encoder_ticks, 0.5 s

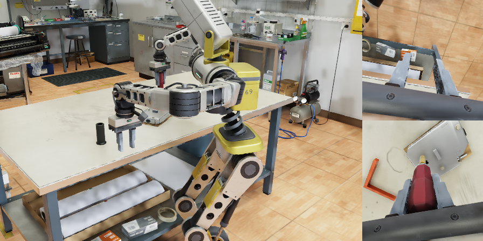R joints 40 132 -57 122 112 -68 52, 202 -499 203, -2 -2 -100, 83 56 -2, 32. L joints 101 49 -103 110 95 -84 1, 421 196 164, 1 0 -100, 86 51 1, 38. Torso joints 373. Base. Camera 454 1394 730, -18 -91 -37, -98 19 1
2503,3545,1396,3437,3323,1273,2635,32,3197,2602,881,3294,3131,1096,2055,38,373,0,0,2048

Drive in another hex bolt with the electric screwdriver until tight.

2501,3542,1393,3437,3321,1276,2636,22,3197,2601,881,3294,3131,1096,2056,38,372,0,0,2048
